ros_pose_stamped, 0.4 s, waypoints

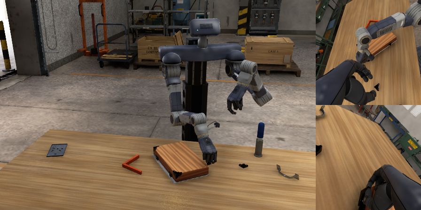R 609 -98 53, 0 0 -100, 97 25 0, 0, tips 18 39 106, 19 51 108, 6 44 67, -10 42 59, -22 40 54. L 499 72 300, -6 29 -95, -29 91 30, 29, tips 15 -25 124, 24 -68 126, 7 -69 125, -10 -40 66, -21 -39 60. Base. Camera 2039 -572 946, -93 13 -35, 14 99 -1
right_pose: {position: {x: 0.6089, y: -0.0978, z: 0.0529}, orientation: {x: 0.614, y: 0.789, z: -0.001, w: 0.000}}
right_gripper: {position: 0.0000}
right_thumb: {thumb_x: 0.0176, thumb_y: 0.0390, thumb_z: 0.1058}
right_index: {index_x: 0.0193, index_y: 0.0508, index_z: 0.1079}
right_middle: {middle_x: 0.0064, middle_y: 0.0442, middle_z: 0.0665}
right_ring: {ring_x: -0.0097, ring_y: 0.0415, ring_z: 0.0592}
right_little: {little_x: -0.0215, little_y: 0.0403, little_z: 0.0537}
left_pose: {position: {x: 0.4992, y: 0.0721, z: 0.3004}, orientation: {x: 0.150, y: -0.977, z: -0.151, w: 0.008}}
left_gripper: {position: 0.0286}
left_thumb: {thumb_x: 0.0149, thumb_y: -0.0250, thumb_z: 0.1245}
left_index: {index_x: 0.0238, index_y: -0.0684, index_z: 0.1256}
left_middle: {middle_x: 0.0066, middle_y: -0.0686, middle_z: 0.1252}
left_ring: {ring_x: -0.0099, ring_y: -0.0403, ring_z: 0.0662}
left_little: {little_x: -0.0208, little_y: -0.0390, little_z: 0.0597}
base: {forward: 0.0000, left: 0.0000, turn_left: 0.000}

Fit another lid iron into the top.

right_pose: {position: {x: 0.6175, y: -0.1319, z: 0.0513}, orientation: {x: 0.615, y: 0.789, z: 0.000, w: 0.001}}
right_thumb: {thumb_x: 0.0184, thumb_y: 0.0410, thumb_z: 0.1045}
right_index: {index_x: 0.0197, index_y: 0.0485, index_z: 0.1067}
right_middle: {middle_x: 0.0063, middle_y: 0.0443, middle_z: 0.0666}
right_ring: {ring_x: -0.0098, ring_y: 0.0410, ring_z: 0.0596}
right_little: {little_x: -0.0212, little_y: 0.0403, little_z: 0.0541}
left_pose: {position: {x: 0.4993, y: 0.0720, z: 0.3003}, orientation: {x: 0.150, y: -0.977, z: -0.151, w: 0.008}}
left_gripper: {position: 0.0285}
left_thumb: {thumb_x: 0.0148, thumb_y: -0.0251, thumb_z: 0.1244}
left_middle: {middle_x: 0.0066, middle_y: -0.0687, middle_z: 0.1252}
left_little: {little_x: -0.0206, little_y: -0.0390, little_z: 0.0598}
base: {forward: 0.0001, left: 0.0002, turn_left: 0.000}
